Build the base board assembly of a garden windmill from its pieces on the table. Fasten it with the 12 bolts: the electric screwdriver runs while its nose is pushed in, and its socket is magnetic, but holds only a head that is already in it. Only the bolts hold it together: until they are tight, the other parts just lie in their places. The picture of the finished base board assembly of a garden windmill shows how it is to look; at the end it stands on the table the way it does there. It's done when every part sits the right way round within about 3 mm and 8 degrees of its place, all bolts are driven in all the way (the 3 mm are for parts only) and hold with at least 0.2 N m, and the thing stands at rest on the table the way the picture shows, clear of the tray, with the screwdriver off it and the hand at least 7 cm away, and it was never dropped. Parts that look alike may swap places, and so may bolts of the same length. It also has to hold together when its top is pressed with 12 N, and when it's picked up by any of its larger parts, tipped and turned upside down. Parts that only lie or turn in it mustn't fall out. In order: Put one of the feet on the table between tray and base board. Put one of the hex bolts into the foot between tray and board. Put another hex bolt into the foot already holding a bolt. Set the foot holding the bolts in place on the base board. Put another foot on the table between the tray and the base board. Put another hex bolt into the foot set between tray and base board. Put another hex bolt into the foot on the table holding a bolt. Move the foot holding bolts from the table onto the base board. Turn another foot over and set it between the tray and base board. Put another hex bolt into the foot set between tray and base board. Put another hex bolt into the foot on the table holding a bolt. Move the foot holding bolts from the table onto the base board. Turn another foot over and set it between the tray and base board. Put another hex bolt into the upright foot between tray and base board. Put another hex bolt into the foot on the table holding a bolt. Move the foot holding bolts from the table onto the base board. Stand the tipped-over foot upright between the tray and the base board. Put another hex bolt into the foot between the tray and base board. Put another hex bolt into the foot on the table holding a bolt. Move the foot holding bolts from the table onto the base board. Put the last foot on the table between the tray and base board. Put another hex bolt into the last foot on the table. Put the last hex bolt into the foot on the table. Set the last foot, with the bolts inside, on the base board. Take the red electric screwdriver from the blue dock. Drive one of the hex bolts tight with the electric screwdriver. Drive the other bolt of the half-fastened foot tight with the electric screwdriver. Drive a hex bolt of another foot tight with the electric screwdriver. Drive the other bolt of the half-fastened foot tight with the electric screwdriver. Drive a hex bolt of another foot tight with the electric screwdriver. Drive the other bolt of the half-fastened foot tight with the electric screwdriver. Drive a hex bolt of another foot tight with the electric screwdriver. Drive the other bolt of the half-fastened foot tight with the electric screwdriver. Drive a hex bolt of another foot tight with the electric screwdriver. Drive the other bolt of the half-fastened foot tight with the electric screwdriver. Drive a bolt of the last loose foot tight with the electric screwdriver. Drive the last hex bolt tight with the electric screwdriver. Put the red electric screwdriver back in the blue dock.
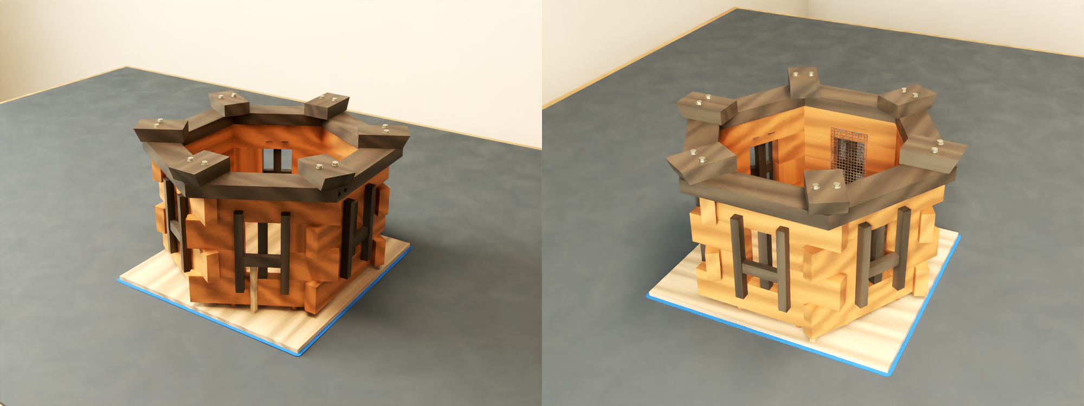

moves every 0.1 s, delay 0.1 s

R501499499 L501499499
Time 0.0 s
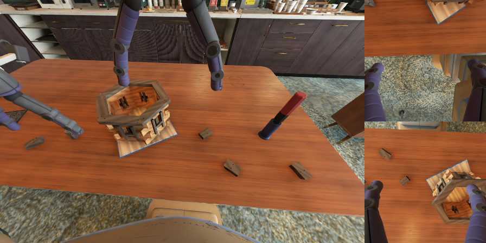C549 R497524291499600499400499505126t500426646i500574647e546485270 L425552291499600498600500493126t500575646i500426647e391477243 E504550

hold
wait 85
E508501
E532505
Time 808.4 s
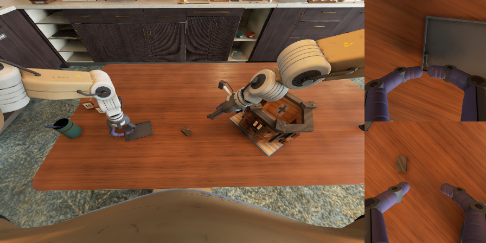C555 R536601335465587536569498572048t500467646i500532646e605512293 L426639326490599492589513544007t500512630i500489630e403539300 E500555

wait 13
L500499499t500502500i500499500
L500501500
L499503501
L498504501
L498504501
L499504501t500501500i500499500
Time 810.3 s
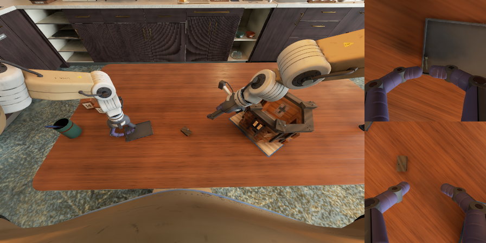C555 R536601335465587536569498572048t500467646i500532646e605512293 L426641327490599492589513544009t500513630i500488630e403541300 E500555

L499504501
L499505500i500499500
L499505500
L499505500
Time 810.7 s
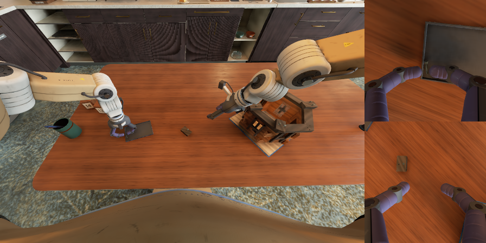C555 R536601335465587536569498572048t500467646i500532646e605512293 L425644328490599492589513544011t500514630i500487630e404542300 E500555

L499504500
L499504500
L499504500
L500505499
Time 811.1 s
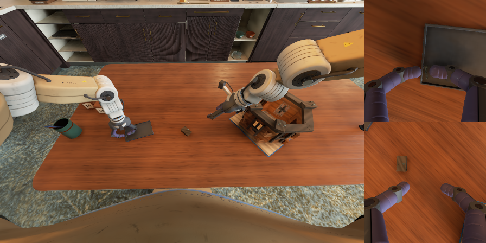C555 R536601335465587536569498572048t500467646i500532646e605512293 L425646328490599492589513544011t500514630i500487630e405544301 E500555

L500505499
L500504499
L500497498
L499497498
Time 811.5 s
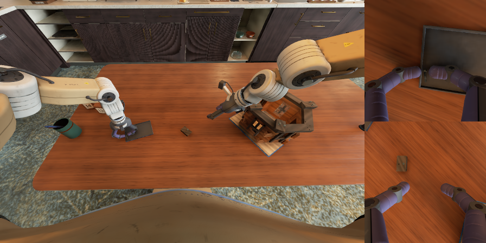C555 R536601335465587536569498572048t500467646i500532646e605512294 L425648329490599492589513544010t500513628i500486630e405545301 E500555

Lt500501502
Lt500500501
hold
hold
L500499499
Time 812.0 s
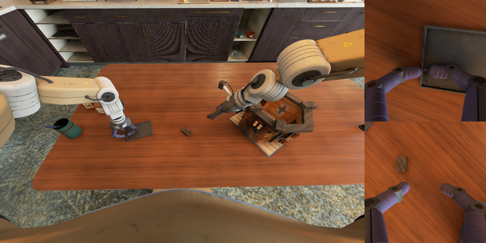C555 R536601335465587536569498572048t500467646i500532646e605512293 L425647328490599492589513544011t500514630i500487630e405544301 E500555

Lt500495500i500505500
hold
Lt500496500i500499500
Lt500496500i500499499
Lt500500499i500504498
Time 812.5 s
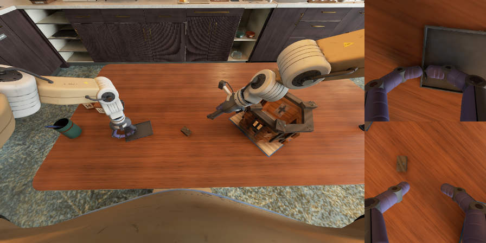C555 R536601335465587536569498572048t500467646i500532646e605512293 L425647328490599492589513544005t500508630i500487631e405544301 E500555

Lt500499498i500508497
Li500509496
L501499499t500498498i500507497
L500498499
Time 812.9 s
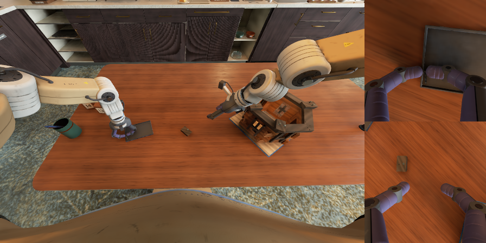C555 R536601335465587536569498572048t500467646i500532646e606512293 L425647328489599492589513544002t500508629i500489630e405545301 E500555

L501498499i500507497
Lt500499500
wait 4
Lt500501500i500505497
Lt500504501i500501499
Lt500507502i500497500
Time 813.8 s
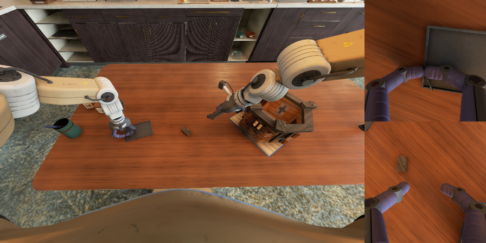C555 R536601335465587536569498572048t500467646i500532646e606512293 L424647328490599492589513544001t500508628i500490631e405544300 E500555

Lt500506502i500496500
hold
hold
L500497499t500501500
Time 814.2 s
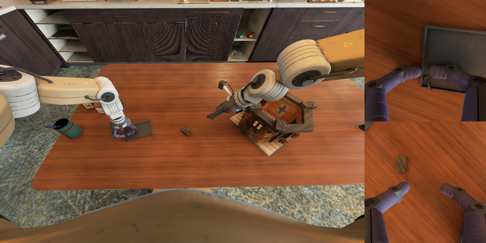C555 R536601335465587536569498572048t500467646i500532646e605512293 L425647328490599492589513544010t500513630i500487631e405544300 E500555

L500494499t500499500i500501500
L501490497t500499500
L503487496t500498500i500502500
L505484495t500499499i500502499
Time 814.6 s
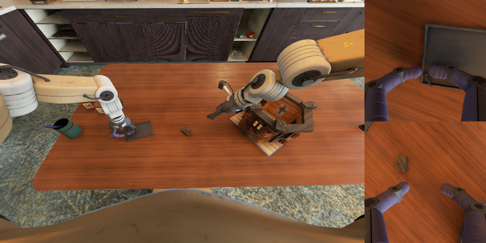C555 R536601335465587536569498572048t500467646i500532646e605512293 L425643327490599492589513544008t500512630i500488630e404542300 E500555

L506484494t500497498i500505497
L504488495t500496498i500506497
Lt500497499
Lt500502502i500498503
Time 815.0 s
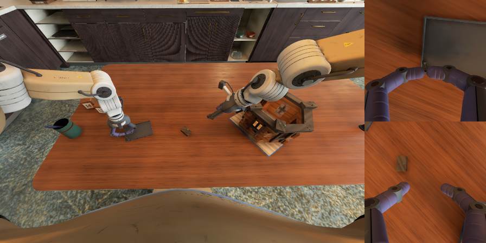C555 R536601335465587536569498572048t500467646i500532646e605512293 L427639326490599492589513544000t500509628i500493628e403540300 E500555

Li500496503
hold
hold
hold
hold
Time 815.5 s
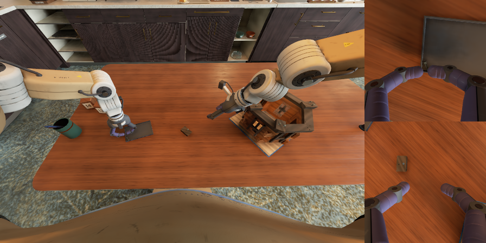C555 R536601335465587536569498572048t500467646i500532646e605512293 L427640326490599492589513544006t500512630i500489631e403540300 E500555

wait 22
L501499498500498500500
L501499496500495500500
L502499493500491500500
L503498491500486500500
L503498492500486501500
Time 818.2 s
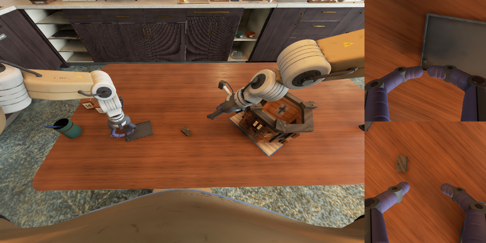C555 R536601335465587536569498572048t500467646i500532646e605512293 L428640325491599491584513552006t500512630i500489631e402541300 E500555

L503498494501490501500
L502499496500495500500
L500499497
hold
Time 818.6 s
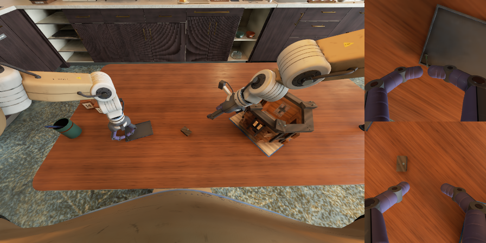C555 R536601335465587536569498572048t500467646i500532646e605512293 L429640323491599490577513563006t500512630i500489631e402541300 E500555

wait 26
Li500499500
L500500499501499500500
L499502500501498500500
L498504501500497500500t500502500i500498500
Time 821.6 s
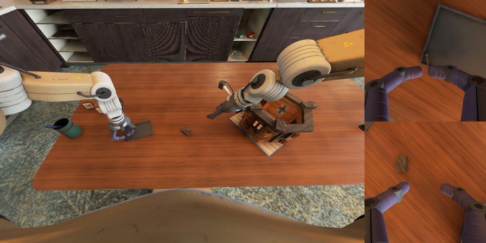C555 R536601335465587536569498572048t500467646i500532646e605512293 L428640323491599491576513563007t500512630i500488631e402542299 E500555

L498504502500497500500
L498504501500497500500
L498503501500497500500
L498503501500497500500
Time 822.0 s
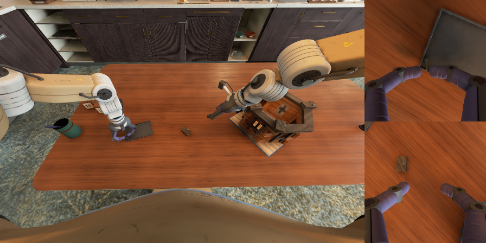C555 R536601335465587536569498572048t500467646i500532646e605512293 L428642324492599490574513566010t500514630i500487631e402543300 E500555

L498503501501497500500
L498504500501497500500
L499504499
L500505499
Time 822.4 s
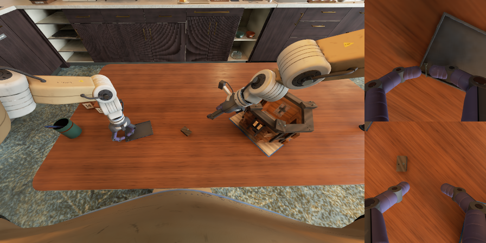C555 R536601335465587536569498572048t500467646i500532646e605512293 L427644324492599490571513570011t500514630i500487631e402545299 E500555

L500505500
L500505500
L500505499
L500505499
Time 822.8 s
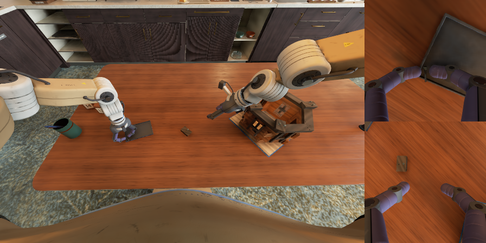C555 R536601335465587536569498572048t500467646i500532646e605512293 L427647325492599490571513570011t500514630i500487630e403546300 E500555

L500498499
L500497498
hold
hold
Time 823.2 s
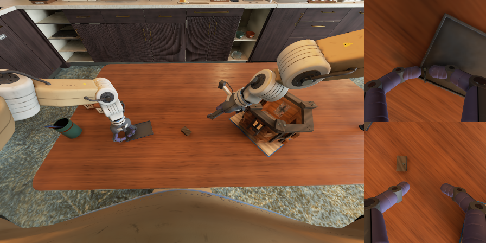C555 R536601335465587536569498572048t500467646i500532646e605512293 L427647325492599490571513570011t500514630i500487630e403546300 E500555

hold
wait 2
Lt500494500i500505500
hold
Li500505500
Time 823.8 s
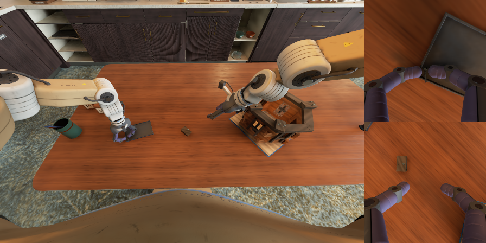C555 R536601335465587536569498572048t500467646i500532646e605512293 L427647324492599490571513570003t500509630i500490630e403546300 E500555

Lt500496500i500505500
Lt500500499i500502499
Lt500498497i500505497
Lt500497497i500506496
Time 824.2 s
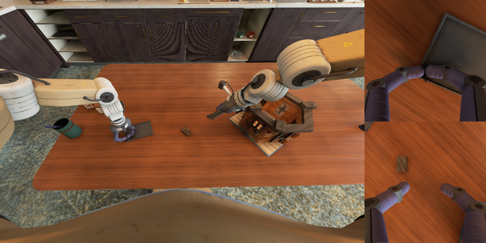C555 R536601335465587536569498572048t500467646i500532646e605512293 L427647325492599490571513570001t500509630i500491630e403546300 E500555

hold
Lt500496498
hold
hold
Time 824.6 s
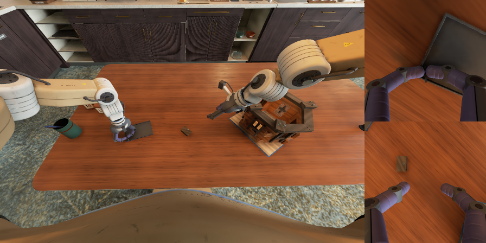C555 R536601335465587536569498572048t500467646i500532646e605512293 L427647324492599490571513570001t500509630i500491630e403546300 E500555

hold
hold
Le502506500
hold
L502498501
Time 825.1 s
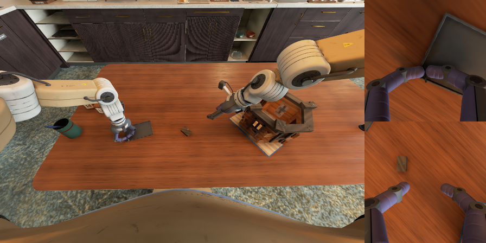C555 R536601335465587536569498572048t500467646i500532646e605512293 L427647325492599490571513570001t500509630i500491630e403548299 E500555

L505498503
L507498506i500506497
L509498507
L508499506
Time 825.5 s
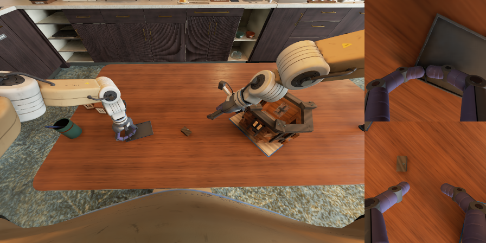C555 R536601335465587536569498572048t500467646i500532646e605512293 L429647327492599490571513570001t500509630i500491630e406548300 E500555

L507500505500500500500
L504500503
L502499500
hold
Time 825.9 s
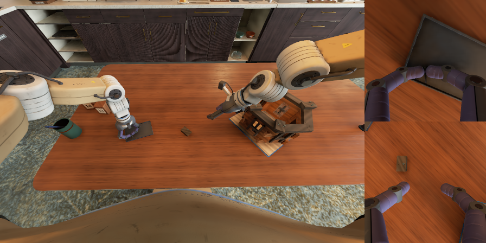C555 R536601335465587536569498572048t500467646i500532646e605512293 L431647329492599490571513570001t500509630i500491630e409548301 E500555

hold
L500499499
hold
Lt500498499i500503499
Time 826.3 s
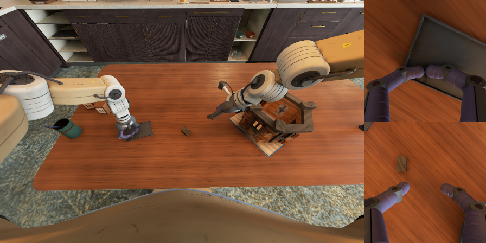C555 R536601335465587536569498572048t500467646i500532646e605512293 L431647329492599490571513570001t500509630i500491630e409548301 E500555

Lt500501500i500499500
Lt500503500i500498500
Lt500505500i500496500
hold
